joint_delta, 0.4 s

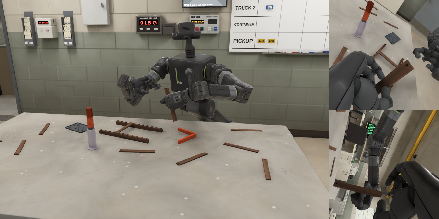R joints 61 12 -33 90 112 -64 -121, 513 99 242, 43 88 -19, -84 47 27, 18, tips 17 24 106, 17 70 107, 7 44 74, -10 40 66, -21 39 60. L joints 87 55 -64 71 137 -81 11, 532 237 217, -55 -71 -44, -83 53 18, 7, tips 17 -32 106, 18 -63 108, 6 -45 63, -10 -43 56, -22 -42 51. Torso joints 179. Base. Camera 1555 1134 618, -70 -64 -31, -67 74 -1

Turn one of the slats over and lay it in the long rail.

R510513477496522518488501t500500500i500500500m500500500r500500500l500500500 L460459522574577616641493t500493497i501507497m500500500r500500500l500500500 T501
